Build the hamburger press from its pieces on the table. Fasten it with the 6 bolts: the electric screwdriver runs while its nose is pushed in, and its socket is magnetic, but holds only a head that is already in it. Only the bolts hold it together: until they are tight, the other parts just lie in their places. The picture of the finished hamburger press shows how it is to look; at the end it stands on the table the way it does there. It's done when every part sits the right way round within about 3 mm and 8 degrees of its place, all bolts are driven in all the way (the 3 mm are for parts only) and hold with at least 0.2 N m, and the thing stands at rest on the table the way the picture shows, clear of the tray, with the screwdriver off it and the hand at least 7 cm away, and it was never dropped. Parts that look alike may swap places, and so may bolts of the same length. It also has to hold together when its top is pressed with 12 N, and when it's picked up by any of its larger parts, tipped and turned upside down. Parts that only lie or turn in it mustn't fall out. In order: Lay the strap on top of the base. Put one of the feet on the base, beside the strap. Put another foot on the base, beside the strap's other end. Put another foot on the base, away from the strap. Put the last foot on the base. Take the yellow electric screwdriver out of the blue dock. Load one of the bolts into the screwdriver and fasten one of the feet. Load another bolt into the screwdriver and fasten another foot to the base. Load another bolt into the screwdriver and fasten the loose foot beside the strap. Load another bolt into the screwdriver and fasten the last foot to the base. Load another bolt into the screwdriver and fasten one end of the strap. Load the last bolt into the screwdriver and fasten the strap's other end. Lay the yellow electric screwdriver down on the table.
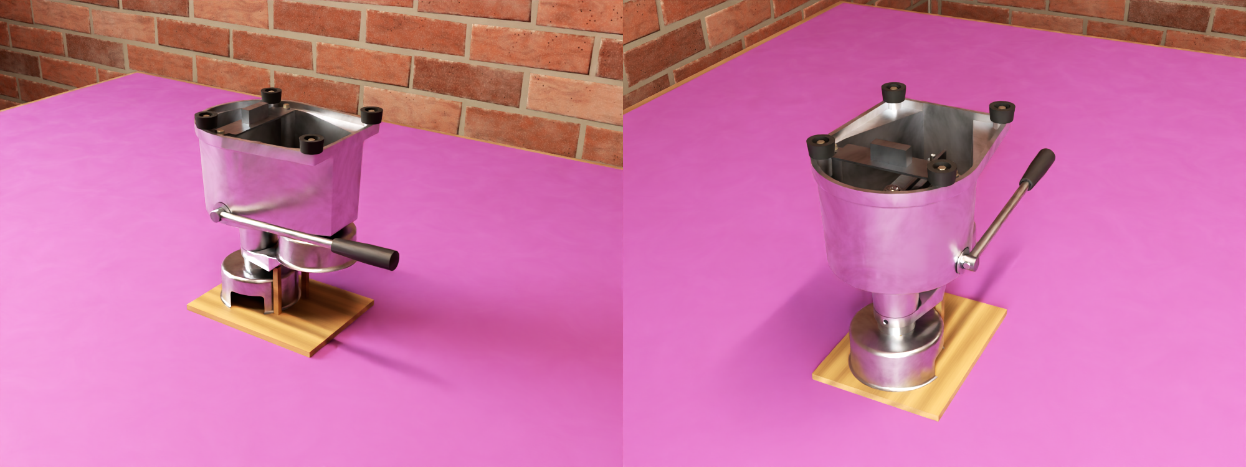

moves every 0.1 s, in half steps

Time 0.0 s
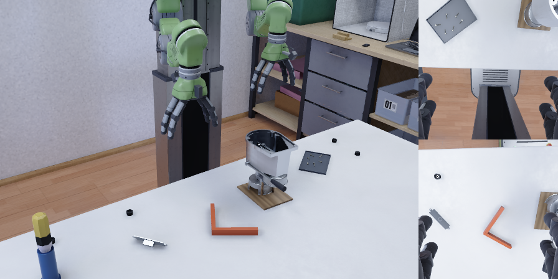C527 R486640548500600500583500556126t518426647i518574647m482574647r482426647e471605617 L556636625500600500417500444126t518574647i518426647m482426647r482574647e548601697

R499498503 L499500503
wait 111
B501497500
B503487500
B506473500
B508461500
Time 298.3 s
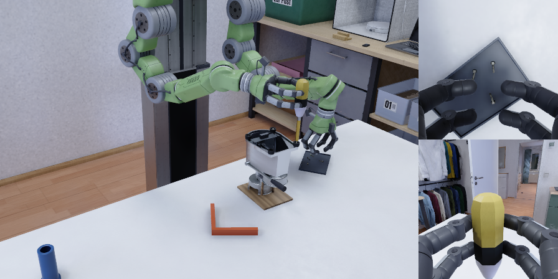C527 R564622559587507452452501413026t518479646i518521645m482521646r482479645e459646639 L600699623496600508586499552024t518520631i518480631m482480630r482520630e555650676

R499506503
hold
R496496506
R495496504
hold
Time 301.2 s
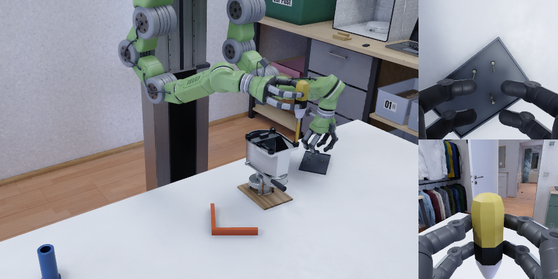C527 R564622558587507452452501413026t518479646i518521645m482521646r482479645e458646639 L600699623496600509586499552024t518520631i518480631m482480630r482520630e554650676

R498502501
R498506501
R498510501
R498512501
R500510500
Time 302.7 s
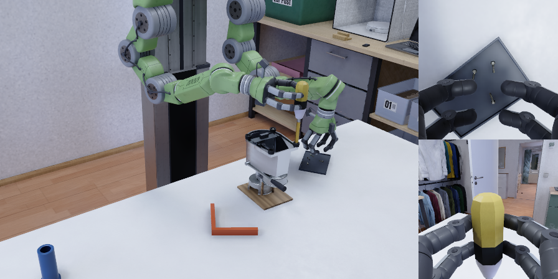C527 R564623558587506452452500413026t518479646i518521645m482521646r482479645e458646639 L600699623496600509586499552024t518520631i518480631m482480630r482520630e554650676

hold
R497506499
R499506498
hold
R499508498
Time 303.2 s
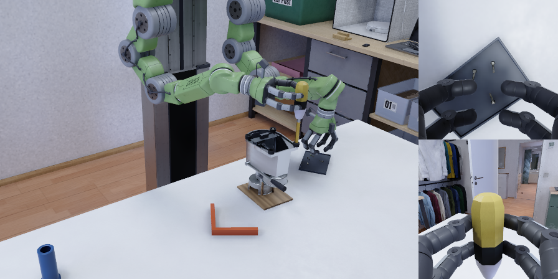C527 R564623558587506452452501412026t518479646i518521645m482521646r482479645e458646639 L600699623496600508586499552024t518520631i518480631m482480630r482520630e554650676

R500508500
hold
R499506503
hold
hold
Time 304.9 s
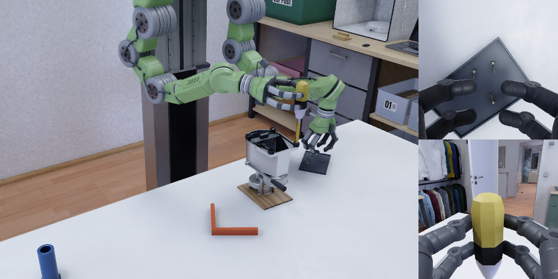C527 R564622558587507452452501413026t518479646i518521645m482521646r482479645e458646639 L600699623496600509586499552024t518520631i518480631m482480630r482520630e554650676

R498504501
R496508502
R497512503
R499512503
R501510502
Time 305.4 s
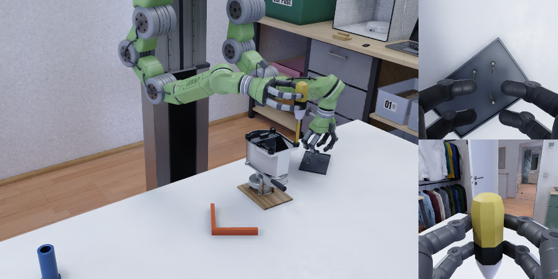C527 R564623558587506452452501413026t518479646i518521645m482521646r482479645e458647639 L600699623496600508586499552024t518520631i518480631m482480630r482520630e554650676

R501510502i499455472
Ri499455472m499454471r499544474
R497508503i499455472m499454471r499544474
R496508502i499455472m499454471r499544474
Ri499455472m499454471r499544474
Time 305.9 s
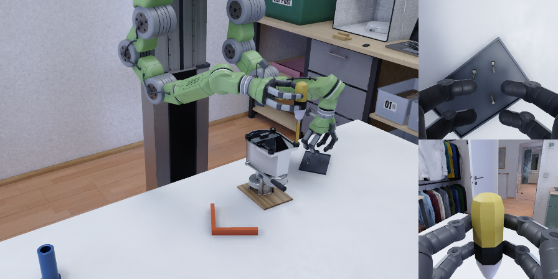C527 R564623558587506452452500413026t518479646i518521645m482521646r482479645e458647639 L600699623496600508586499552024t518520631i518480631m482480630r482520630e554650676

R497508499i499455472
R497508499i499455472
R497508499i499455472
R499508498i499455472
Ri499455472
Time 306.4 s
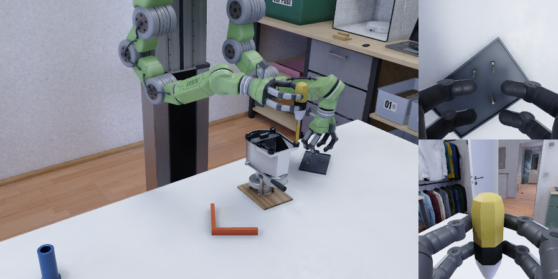C527 R564623558587506452452501412026t518479646i518521645m482521646r482479645e458647639 L600699623496600508586499552024t518520631i518480631m482480630r482520630e554650676

R500508500i499455472
R501506502i499455472
R501506502i499455472
R501506502i499455472
Ri499455472
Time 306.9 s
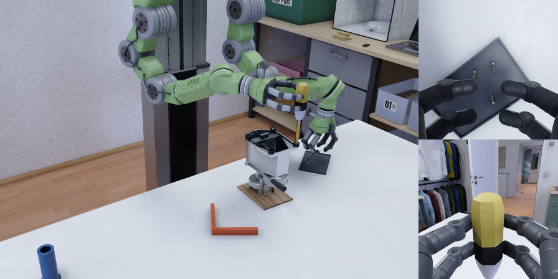C527 R564623558587506452452501413026t518479646i518521645m482521646r482479645e458647639 L600699623496600509586499552024t518520631i518480631m482480630r482520630e554650676

R499506503i499455472
Ri499455472
R496506502i499455472
Ri499455472
R498506501i499455472
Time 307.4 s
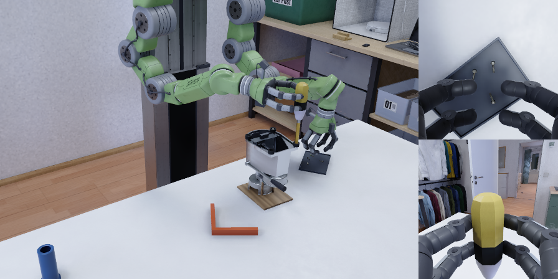C527 R564623558587506452452501413026t518479646i518521645m482521646r482479645e458647639 L600699623496600508586499552024t518520631i518480631m482480630r482520630e554650676

Ri499455472r499544473
Ri499455472
Ri499455472
Ri499455472m499454470
Ri499455472m499454470
Ri499455472
Ri499455472
Ri499455472m499454471r499544474
Ri499455472m499454471r499544474
R498508501i499455472
R498510501i499455472m499454470r499544473
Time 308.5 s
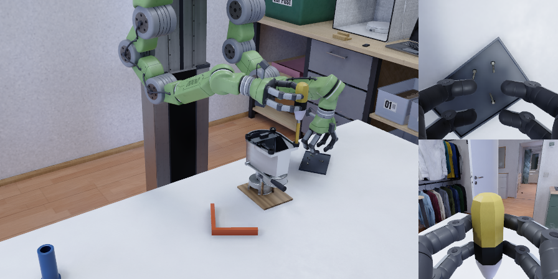C527 R564623558587506452452501413026t518479646i518521645m482521646r482479645e458647639 L600699623496600508586499552024t518520631i518480631m482480630r482520630e554650676

R498510501i499455472m499454470r499544473
R498510501i499455472m499454470r499544473
Ri499455472m499454471r499544474
Ri499455472m499454471r499544474
Ri499455472m499454470r499544473
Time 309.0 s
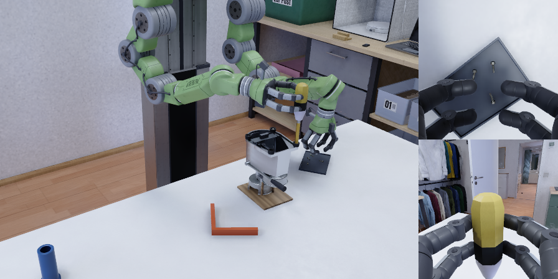C527 R564624558587506452452501413026t518479646i518521645m482521646r482479645e458647639 L600699623496600508586499552024t518520631i518480631m482480630r482520630e555650676

R498510501i499455472m499454470r499544473
Ri499455472m499454470r499544473
Ri499455472m499454471r499544474
Ri499455472m499454471r499544474
Ri499455472m499454470r499544473
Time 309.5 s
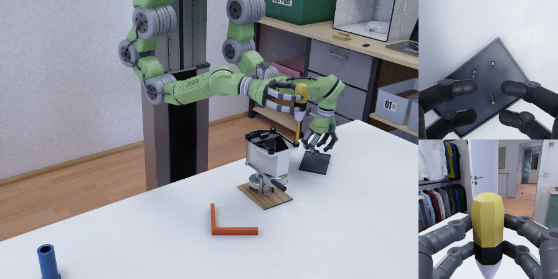C527 R564624558587506452452501413026t518479646i518521645m482521646r482479645e458647639 L600699623496600508586499552024t518520631i518480631m482480630r482520630e555650676

Ri499455472m499454470r499544473
Ri499455472m499454470r499544473
R498510501i499455472m499454471r499544474
Ri499455472m499454471r499544474
Ri499455472m499454471r499544474
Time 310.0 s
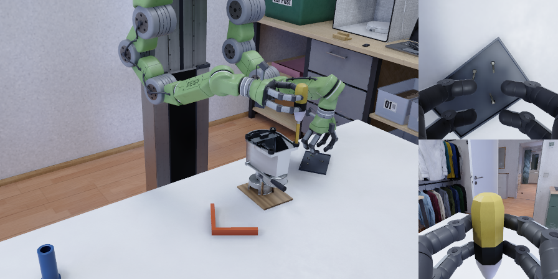C527 R564624558587506452452501413026t518479646i518521645m482521646r482479645e458647640 L600699623496600508586499552024t518520631i518480631m482480630r482520630e555650676

Ri499455472m499454470r499544473
Rt501533482i499455472m499454470r499544473
Ri499455472m499453470r499544474
Rt500531483i499453470m499452469r499542476
Ri499453470m499452469r499543475
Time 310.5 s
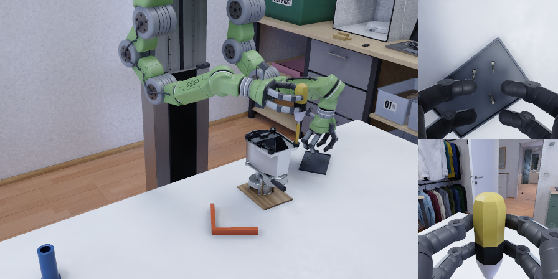C527 R564624558587506452452501412026t519480645i518522646m482522646r482479645e458647639 L600699623496600508586499552024t518520631i518480631m482480630r482520630e555650676

Ri499453470m499452469r499543475
Ri499453470m499452469r499543475
Ri499453470m499452469r499543475
Ri499453470m499452469r499543475
Ri499453470m499452469r499543475
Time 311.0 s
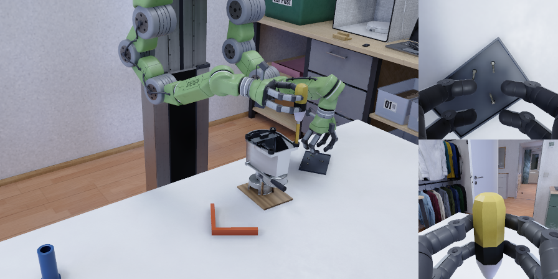C527 R564624558587506452452501413026t519480645i518522646m482522646r482479645e458647640 L600699623496600508586499552024t518520631i518480631m482480630r482520630e554650676

Ri499453470m499452469r499543475
Ri499453470r499543475
Ri499453470m499452468r499543475
Ri499453470m499452468r499543475
Ri499453470m499452468r499543475
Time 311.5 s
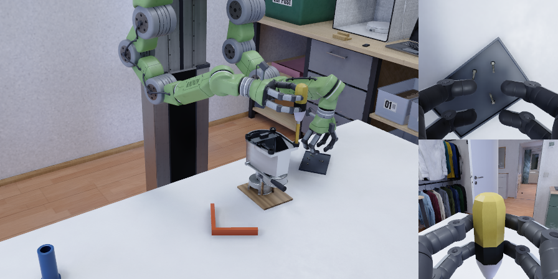C527 R564624558587506452452501413026t519480645i518522646m482522646r482479645e458647640 L600699623496600508586499552024t518520631i518480631m482480630r482520630e554650676

R499506503i499453470m499452468r499543475
R499500503i499453470r499543475
R500496500i499453470m499452468r499543475
R500494500i499453470m499452468r499543475
R498492501i499453470m499452468r499543475
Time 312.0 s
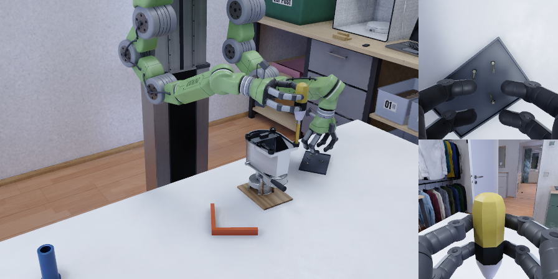C527 R564623558587507452452501413026t519480645i518522646m482522646r482479645e458647639 L600699623496600509586499552024t518520631i518480631m482480630r482520630e554650676

R496488502i499453470r499543475
R496482502i499453470m499452468r499543475
R497478503t500531484i499453470m499452469r499543475
R497482503i499453470m499452469r499543475
R499486503i499453470m499452468r499543475
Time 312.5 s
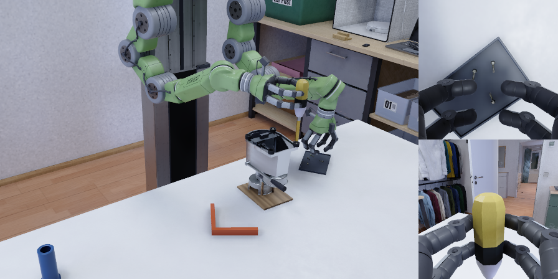C527 R564621558587507452452501413026t518480645i518522646m482522646r482479645e459646639 L600699623496600509586499552024t518520631i518480631m482480630r482520630e554650676

R498486501i499453470m499452468r499543475
R499486503i499453470m499452468r499543475
R497486503i499453470m499452468r499543475
R497486503i499453470m499452468r499543475
R496486502i499453470m499452468r499543475
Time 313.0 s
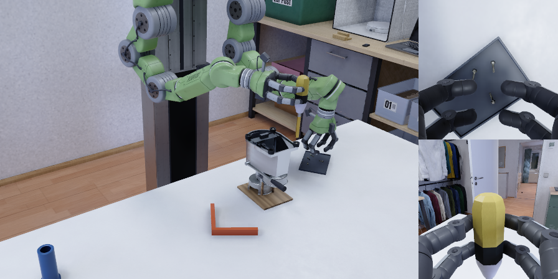C527 R564618558587507452452501413026t518480645i518522646m482521646r482479645e459645638 L600699623496600509586499552024t518520631i518480631m482480630r482520630e554650676

R498486501i499453470m499452468r499543475
Ri499453470m499452468r499543475
Ri499453470m499452468r499543475
Ri499453470m499452468r499543475
Ri499453470m499452468r499543475
Ri499453470m499452468r499543475
Ri499453470m499452468r499543475
Ri499453470m499452468r499543475
Ri499453470m499452468r499543475
Ri499453470m499452468r499543476
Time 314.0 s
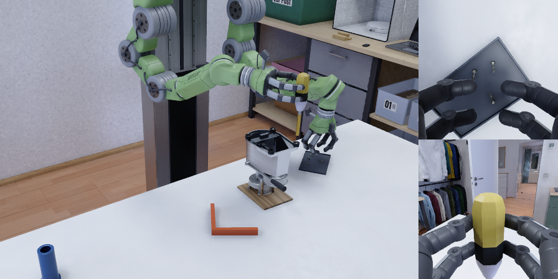C527 R564616558587507452452501413026t518480645i518522646m482521646r482479645e460644638 L600699623496600509586499552024t518520631i518480631m482480630r482520630e554650676

Ri499453470m499452468r499543476
Ri499453470m499452468r499543475
Ri499454470m499453468r499543475
Rm499453469r499544475
Rm499453469r499544475
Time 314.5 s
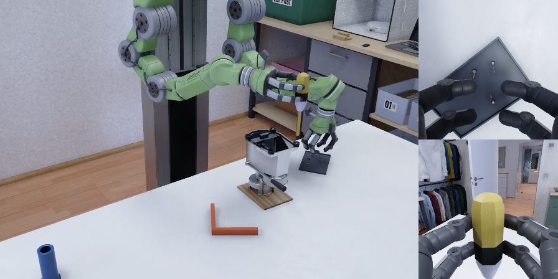C527 R564616558587507452452501413026t518479645i518521645m482521646r482479646e460644638 L600699623496600509586499552024t518520631i518480631m482480630r482520630e554650676

Ri499454471m499453469r499544475
Ri499454471m499453469
Ri499454471m499453469r499544474
Ri499454471m499453469
Ri499454471m499453469
Ri499454471m499453469
Ri499454471m499453469
Ri499454471m499453469
Ri499454471m499453469
Ri499454471m499453469
Ri499454471m499453469
Ri499454471m499453469
Ri499454471m499453469
Ri499454471m499453469
Ri499454471m499453469
Ri499454471m499453469
Ri499454471m499453469r499544474
Ri499454471m499453469r499544474
Ri499454471m499453469r499544474
Ri499454471m499453469r499544474
Ri499454471m499453469r499544474
Ri499454471m499453469r499544474
Ri499454471m499453469r499544474
Ri499454471m499453469r499544474
Ri499454471m499453469r499544474
Ri499454471m499453469r499544474
Ri499454471m499453469r499544474
Ri499454471m499453469r499544474
Ri499454471m499453469r499544474
Ri499454471m499453469r499544474
Ri499454471m499453469r499544474
Ri499454471m499453469r499544474
Ri499454471m499453469r499544474
Ri499454471m499453469r499544474
Ri499454471m499453469r499544474
Ri499454471m499453469r499544474
Ri499454471m499453469r499544474
Ri499454471m499453469r499544474
Ri499454471m499453469r499544474
Ri499454471m499453469r499544474
Ri499454471m499453469r499544474
Ri499454471m499453469r499544474
Ri499454471m499453469r499544474
Ri499454471m499453469r499544474
Ri499454471m499453469r499544474
Ri499454471m499453469r499544474
Ri499454471m499453469r499544474
Ri499454471m499453469r499544474
Ri499454471m499453469r499544474
Ri499454471m499453469r499544474
Ri499454471m499453469r499544474
Ri499454471m499453469r499544474
Ri499454471m499453469r499544474
Ri499454471m499453469r499544474
Ri499454471m499453469r499544474
Ri499454471m499453469r499544474
Ri499454471m499453469r499544474
Ri499454471m499453469r499544474
Ri499454471m499453469r499544474
Ri499454471m499453469r499544474
Ri499454471m499453469r499544474
Ri499454471m499453469r499544474
Ri499454471m499453469r499544474
Ri499454471m499453469r499544474
Ri499454471m499453469r499544474
Ri499454471m499453469r499544474
Ri499454471m499453469r499544474
Ri499454471m499453469r499544474
Ri499454471r499544474
Ri499454471r499544474
Ri499454471r499544474
Ri499454471r499544474
Ri499454471r499544474
Ri499454471r499544474 Lt500494500i500505500m500504500r500496500
Ri499454471r499544474 Lt500493500m500505500r500495500
Ri499454471r499544474 Li500505500
Ri499454471r499544474 Li500504500m500505500r500495500
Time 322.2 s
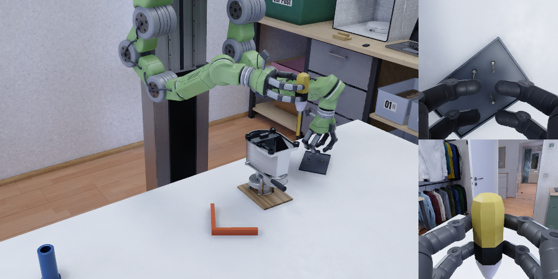C527 R564616558587507452452501413026t518479645i518521645m482521646r482479646e460644638 L600699623496600509586499552013t518514631i518485631m482484630r482516630e554650676

Ri499454471r499544474 Lt500500499i500503499m500503499r500497499
Ri499454471r499544474 Lt500498498i500507497m500506497r500494497
Ri499454471r499544474 Lt500494496i500510494m500509495r500491495
Ri499454471r499544474 Li500510495m500509496r500491496
Ri499454471r499544474 L499502503500496500500t500502502i500496503m500497503r500503503
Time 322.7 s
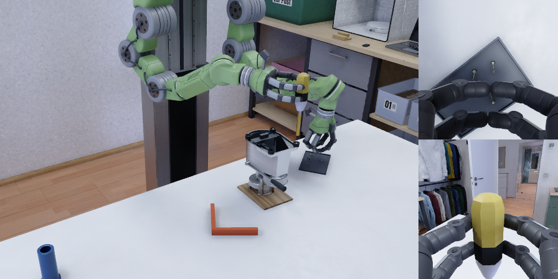C527 R564616558587507452452501413026t518479645i518521645m482521646r482479646e460644638 L600699623496600509586499552000t518509627i518495626m482493627r482507627e554650676

Ri499454471 L499506503501490502500t500504503i500493504m500494504r500506504
Rt500531484i499454471 L498512501501480502500
Ri499454471m499453468 L498518501500470500500
Ri499454471m499453468 L497522503499464498500
Ri499454471 L495524504500464500500
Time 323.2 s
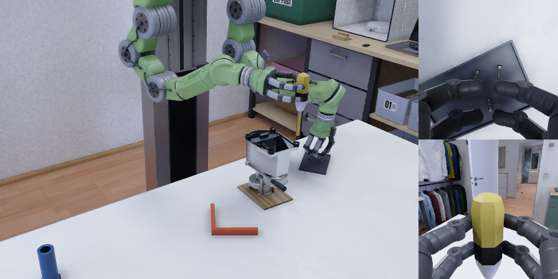C527 R564616558587507452452501413026t518479645i518521645m482521646r482479646e460644638 L600704623493599508571500570009t518513630i518488630m482487630r482513630e555651677

Ri499454471m499453469r499544474 L496522502500468500500
Rm499453469r499544474 L498522501500478500500
L498520501499490498500
Ri499454471 L499514503499496498500
L498508501
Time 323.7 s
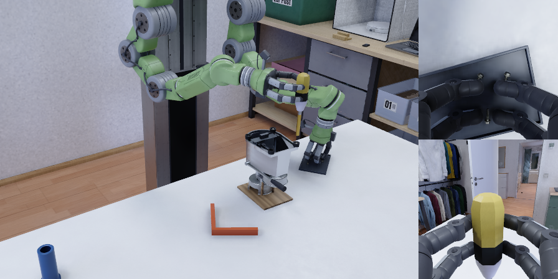C527 R564616558587507452452501413026t518479645i518521645m482521646r482479646e460644638 L599709623492599507561499580010t518513630i518487630m482487630r482513630e554652677

hold
hold
hold
Li500499501m500499501
Rr499544473
Rr499544473 Lt500498500i500502501m500502501r500498501
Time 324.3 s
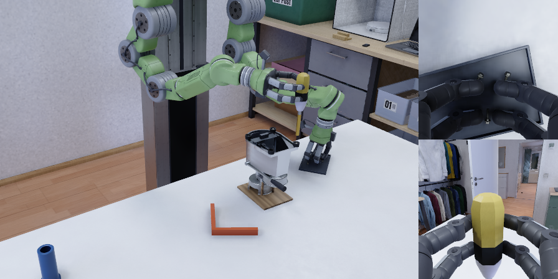C527 R564616558587507452452501413026t518479645i518521645m482521646r482479646e460644638 L599709623493600506560499580010t518513630i518487630m482488630r482513630e554653677

Lt500498499i500502499m500502499r500498499
Ri499454471 Lt500497499i500504499m500503499r500497499
Ri499454471 Lt500497499i500503498m500503498r500497498
Ri499454471
Ri499454471 Lm500502500r500498500
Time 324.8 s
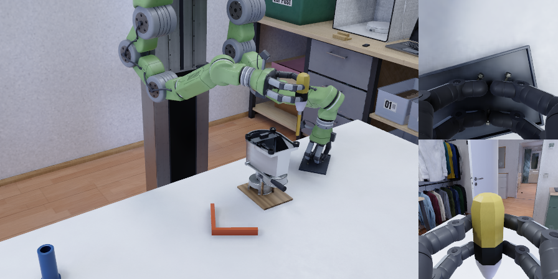C527 R564616558587507452452501413026t518479645i518521645m482521646r482479646e460644638 L599709623492599507561499580002t518509629i518491629m482491628r482509628e554653677

Ri499454471 Lt500499500i500501500
Ri499454471r499544473 Lt500499500m500501500r500499500
Rr499544473 Li500502500m500501500r500498500
Rr499544473 Lt500499500m500502500
Rr499544473 Lt500499500i500502500
Rr499544473
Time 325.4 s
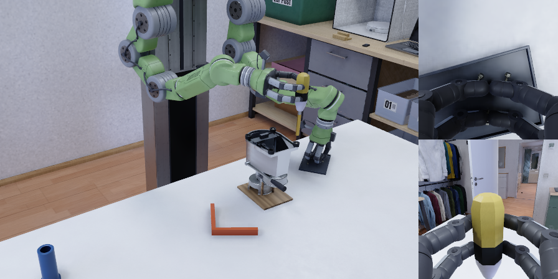C527 R564616558587507452452501413026t518479645i518521645m482521646r482479646e460644638 L599709623493600507561499580000t518507630i518493629m482493629r482507629e554653677

Rr499544473 L499500503t500498500r500498500
Rr499544473 Li500502500m500502500
Rr499544473
Rr499544473 Lt500499499
Rr499544473
Rr499544473
Rr499544473
Rr499544473
Rr499544473
Rr499544473 L499498503t500497499i500504498m500504498r500496498
Rr499544473 L499492503t500495497i500507496m500508496r500493496
L498486501r500492496
L498480501t500494496i500508495m500509495r500491495
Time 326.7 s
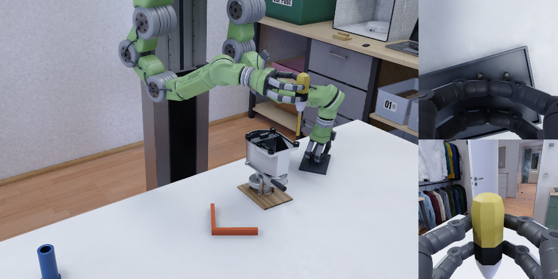C527 R564616558587507452452501413026t518479645i518521645m482521646r482479646e460644638 L599708623492599507561499580000t518506629i518494629m482493629r482507629e554652678

L498478501t500495497
L498480501
L498484501t500495497
hold
hold
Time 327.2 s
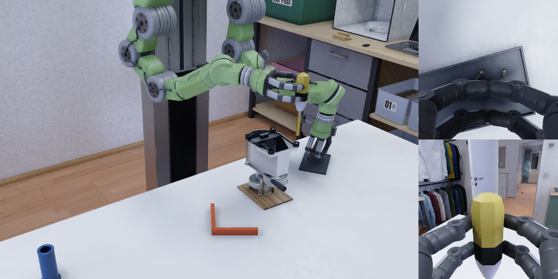C527 R564616558587507452452501413026t518479645i518521645m482521646r482479646e460644638 L599704623493600507561499580000t518506629i518495629m482493630r482507630e554650677

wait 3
Rt500531485m499453469
Rm499453469
hold
Rt500532484i499455471m499453469r499545473
Ri499455471m499453469r499545473
Ri499455471m499453469r499545473
Ri499455471m499453469r499545473
Ri499455471m499453469r499545473 L499498503
Ri499455471m499453469r499545473
Rm499453469r499545473
Rm499453469r499545473
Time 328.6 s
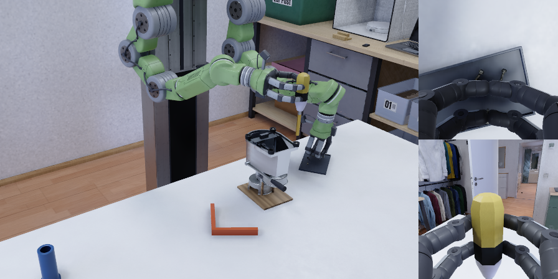C527 R564616558587507452452501413026t518479646i518521645m482521646r482479646e460644638 L599704623492599507561499580000t518506629i518495629m482493630r482507630e554650677

R499494503m499453469r499545473 L499496498498502501500
R507486506501498502500m499453469r499545473 L497492493491506500500
R518480511501494502500m499453469r499545473 L496486486484510499500
R533476520499488503500m499453469r499545473 L494478477475516498500
R549482530499484503500m499453469r499545473 L493468466463524497500
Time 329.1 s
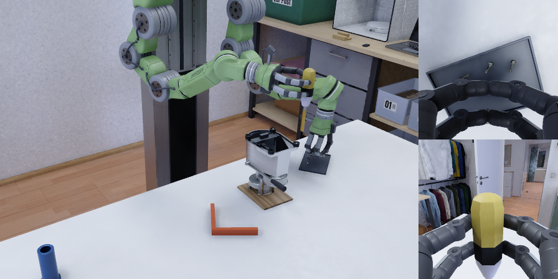C527 R570613561590508457457500410026t518479646i518521645m482521646r482479646e462643636 L599700618493600493568510573000t518506629i518495629m482493629r482507630e553652679

R564486539499482503500m499453469r499545473 L491462456454530497500
R569496541501482502500i499455472m499453469r499545473 L491458451449534495500
R564504539500486500500i499455472m499453469r499545473 L490456450448536493500
R551512534501488497500i499455472m499453469r499545473 L488456450448536493500
R531512525500492496500m499453469r499545473 L489458452446534494500
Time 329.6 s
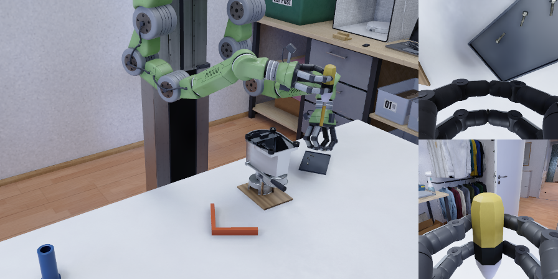C527 R586614570595509469469500405026t518479646i518521645m482521646r482479646e470641632 L596690604489588453587531538000t518506629i518495629m482493629r482507630e550656685

R516510517i499455472m499453469r499545473 L487462453446532494500
Ri499455472m499453469r499545473 L486462451446532492500
R499498503499500498500i499455472m499453469r499545473 L488460450446532492500
Ri499455472m499453469r499545473 L491460451444530493500
Ri499455472m499453469r499545473 L489460452445530490500
